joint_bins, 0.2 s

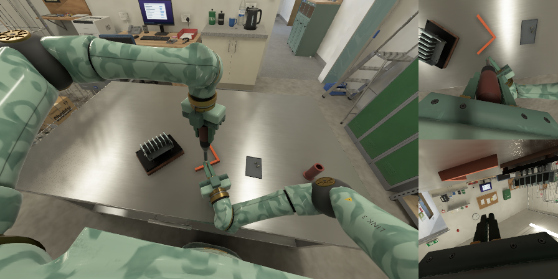R joints 59 9 -124 93 -22 -96 -31, 424 75 115, 87 49 0, -49 87 0, 5. L joints 106 27 -97 108 130 -102 91, 426 80 292, 0 -1 -100, -35 -94 1, 37. Torso joints 354. Base. Head 10 50. Camera 137 13 626, 63 11 -77, 17 -98 0

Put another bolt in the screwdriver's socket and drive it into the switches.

128 128 128 128 128 128 128 15 126 128 127 129 125 130 128 63 128 128 128 128 128 128
